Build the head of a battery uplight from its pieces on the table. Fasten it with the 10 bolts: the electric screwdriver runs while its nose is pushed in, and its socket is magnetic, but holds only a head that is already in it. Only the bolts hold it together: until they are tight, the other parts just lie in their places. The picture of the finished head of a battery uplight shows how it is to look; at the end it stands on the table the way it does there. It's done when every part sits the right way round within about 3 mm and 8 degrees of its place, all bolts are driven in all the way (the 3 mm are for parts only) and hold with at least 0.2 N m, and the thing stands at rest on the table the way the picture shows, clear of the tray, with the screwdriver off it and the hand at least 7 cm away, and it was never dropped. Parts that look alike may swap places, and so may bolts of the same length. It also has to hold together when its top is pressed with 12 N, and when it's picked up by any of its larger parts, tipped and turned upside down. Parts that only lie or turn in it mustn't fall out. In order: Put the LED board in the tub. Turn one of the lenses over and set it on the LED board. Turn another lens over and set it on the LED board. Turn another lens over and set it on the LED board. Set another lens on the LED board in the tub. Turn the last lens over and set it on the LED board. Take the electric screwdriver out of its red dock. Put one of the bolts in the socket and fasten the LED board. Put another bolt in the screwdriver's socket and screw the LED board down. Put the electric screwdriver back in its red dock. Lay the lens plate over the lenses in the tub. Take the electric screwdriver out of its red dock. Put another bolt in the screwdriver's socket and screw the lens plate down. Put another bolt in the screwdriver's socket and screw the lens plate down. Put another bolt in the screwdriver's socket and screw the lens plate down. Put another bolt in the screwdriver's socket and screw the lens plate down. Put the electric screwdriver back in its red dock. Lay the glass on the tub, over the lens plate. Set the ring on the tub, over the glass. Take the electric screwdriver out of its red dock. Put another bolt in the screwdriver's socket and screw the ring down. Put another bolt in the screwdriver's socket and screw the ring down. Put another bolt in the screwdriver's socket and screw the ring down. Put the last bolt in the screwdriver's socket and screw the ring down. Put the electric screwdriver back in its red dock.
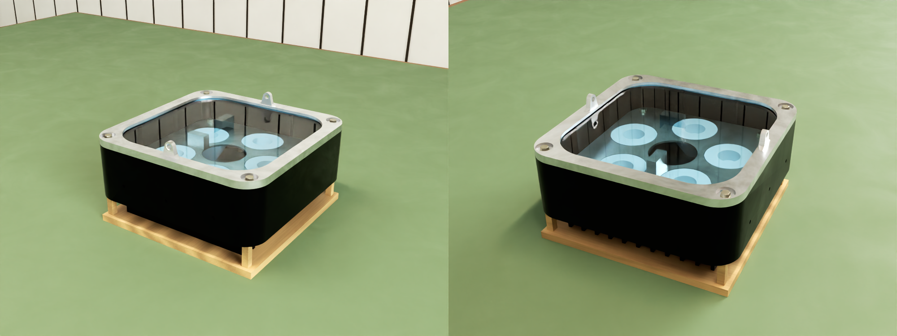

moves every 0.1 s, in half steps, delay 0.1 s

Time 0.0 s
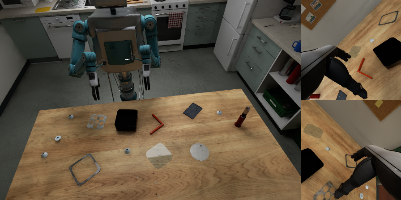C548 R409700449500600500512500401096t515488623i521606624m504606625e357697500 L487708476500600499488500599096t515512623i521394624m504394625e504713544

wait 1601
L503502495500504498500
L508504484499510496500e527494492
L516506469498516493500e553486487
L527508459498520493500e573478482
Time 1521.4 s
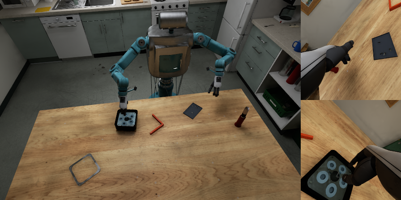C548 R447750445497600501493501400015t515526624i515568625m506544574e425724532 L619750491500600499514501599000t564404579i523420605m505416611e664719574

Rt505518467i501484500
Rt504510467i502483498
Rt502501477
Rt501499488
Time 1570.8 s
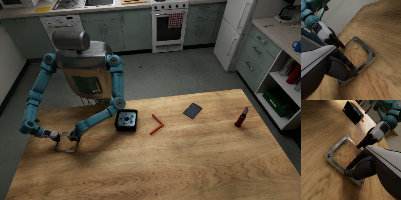C548 R325776404500600500600500498000t515540624i517554626m507545563e280731468 L361776404500600500600500498000t516461624i517447626m506455563e436732449

R500436498 L500436500t501491497
R500434498 L500432500
R500434500502500500500 L500434500502500500500
R500442502t502510497 L500440500
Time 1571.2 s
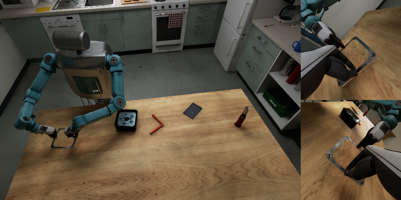C548 R325762404500600500600500498000t515540624i517554626m507545563e278727466 L361762403500600499600500498000t516461624i517447626m506455563e437727447

R500458500 L500456500
R500474498 L500474500
R502488500 L500488500
hold
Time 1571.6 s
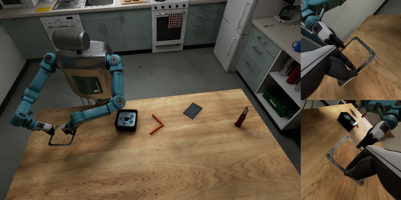C548 R325754404500600501600500498000t516540625i517554626m507545563e277723464 L361754403500600500600500498000t516461624i517447626m506455563e437723444

R500500500
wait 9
Lt502491497
hold
hold
Ri501489496 Lt501491497
hold
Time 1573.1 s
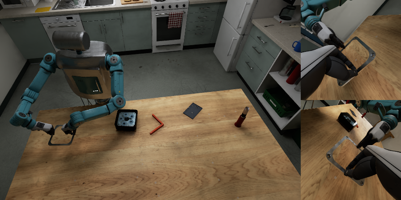C548 R325754404500600501600500498000t516540625i517554626m507545563e277723464 L361754404500600500600500498000t516461624i517447626m506455563e437723444

hold
hold
hold
hold
hold
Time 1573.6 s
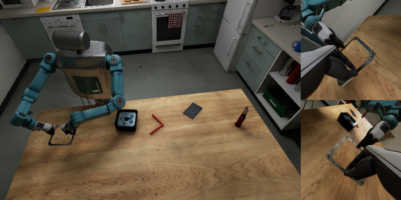C548 R325754404500600501600500498000t515540625i516554626m507545563e277723464 L361754404500600500600500498000t516461624i517447626m506455563e437723444

Rt501510497
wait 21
R500498500 L500498500
R500490500 L500490500
R499480498 L500482500
R498476500 L500478500
R500480500 L500480500
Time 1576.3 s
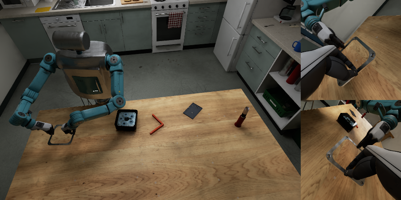C548 R325752404500600501600500498000t515540625i516554626m507545563e277722464 L361752404500600500600500498000t516461624i517447626m506455563e437723444

R500488500 L500488498
hold
L500500500
hold
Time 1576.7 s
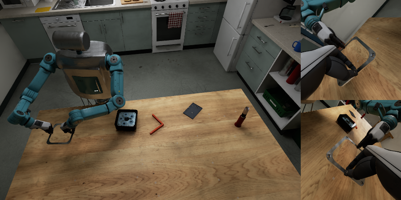C548 R325749404500600501600500498000t515540625i516554626m507545563e277721463 L361749403500600500600500498000t516461624i517447626m506455563e437721443

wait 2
B500500503
B500499510
B500498519
B499498528
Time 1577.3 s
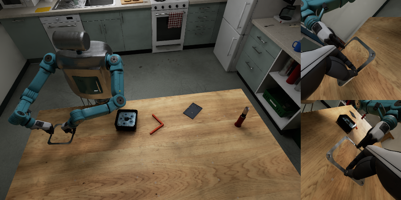C548 R327749403500600501600500500000t515540625i516554626m507545563e278721462 L364749403500600500600500500000t516461624i517447626m506455563e438721444

B499497536
B499496544
B499496552
B499495558
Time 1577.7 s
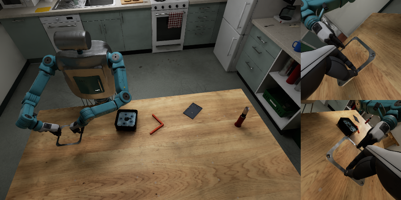C548 R343749399500600501599500513000t515540625i516554626m507545563e285721452 L379749404500600500599500512000t516461624i517447626m506455563e446721452

B499495564
B499494569
B498494572
Li501510496 B498494575
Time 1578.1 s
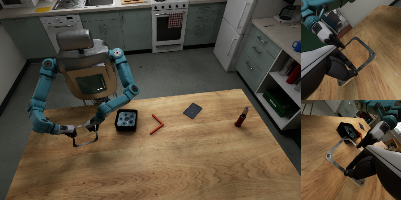C548 R369749396499600501595500533000t515540625i516554626m507545563e301721437 L404749408500600500595500532000t516461624i517447626m506455563e460721469

R500498500498500500500 B499493578
B499493579
Li501509497 B498493579
R500500502 B498494578
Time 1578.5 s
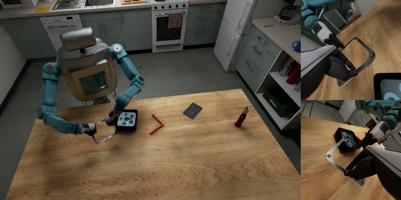C548 R401749399499600500584500555000t515540625i516554626m507545563e324721423 L431749420500600500584500554000t516461624i517447626m506455563e470721492

B499494576
B499494572
B499494568
B499494564
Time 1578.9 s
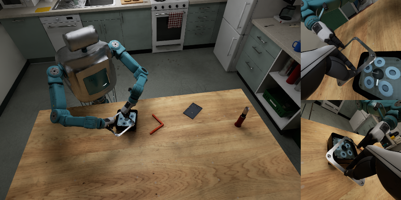C548 R429749411499600500569500573000t515540625i516554626m507545563e350721416 L454749437500600500569500572000t516461624i516447626m506455563e476721517

B499495558
L500500500 B499496551
B499496544
B499497537
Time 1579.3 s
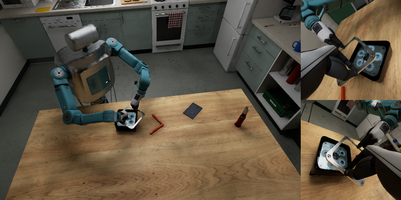C548 R448749423499600500555500583000t515540625i516554626m507545563e370721414 L468749453500600500555500583000t516461624i516447626m506455563e475721537

B499498528
B499498519
B500499511
Lt501492497
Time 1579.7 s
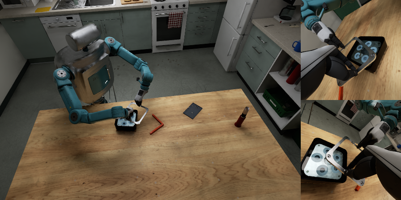C548 R456749429500600500548500588000t515540625i516554626m507545563e380721415 L473749462500600500549500587000t516461624i516447626m506455563e474721547

Rt501510497
hold
hold
hold
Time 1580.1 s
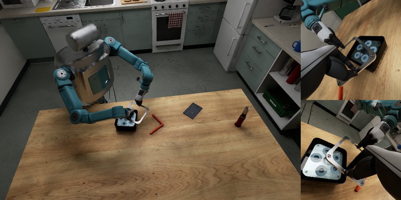C548 R456749430500600500548500588000t515540625i516554626m507545563e381721415 L473749462500600500548500587000t516461624i516447626m506455563e474721547

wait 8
R498500500500498500500 L496500501500498500500t500492497
R494502499498492501500 L487504501498492500500
R486502497496486501500 L472508503496484501500
R481502495493476502500 L453512506493476502500
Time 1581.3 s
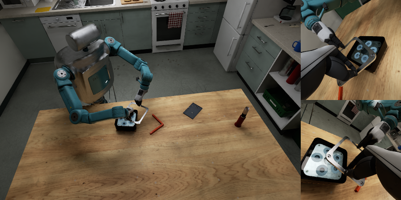C548 R456749429499600499546501589000t515540625i516554626m507545563e381721415 L472749462500600499546501589000t515461624i516447626m506455563e473722548

R475504494491468502500 L436516508491470502500
R474504497491464502500 L430516509491466502500
R473506499491466502500 L430516509491466502500
R477508502491468502500 L436518508491468502500
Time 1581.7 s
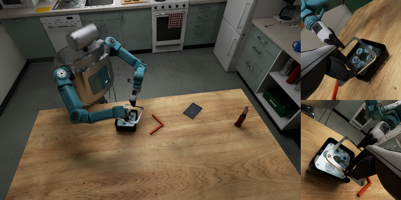C548 R451750428499600493525507596000t515540625i516554626m507545563e382719414 L460752463499600493526507596000t515461624i516447626m506455563e470731555

R481510503492474500500 L449518507491474502500
R487510503496484501500 L470516505496486501500
R494508500498494501500 L487510503498494501500
L496504501
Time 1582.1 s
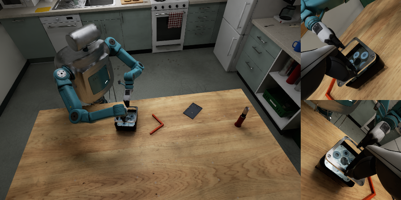C548 R447752429501599488507512599000t515540625i516554626m507545563e381719414 L449756464500599488508512599000t515461624i516447626m506455563e465739559

hold
R500500500500500500500
Lt501491498
hold
L500500500
hold
Li502510496
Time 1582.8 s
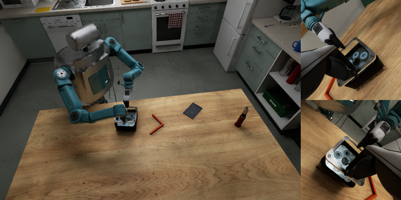C548 R447752428500599487506513599000t515540625i516554626m507545563e381720414 L448757464500599487507513599000t515461624i516447626m506455563e465740559

hold
hold
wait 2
Li501509497
hold
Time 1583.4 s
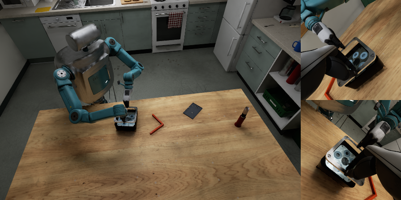C548 R447752428500599487506513599000t515540625i516554626m507545563e381720414 L448757464500599487507513599000t515461624i517447625m506455563e465740559

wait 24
Lt500491497
hold
hold
hold
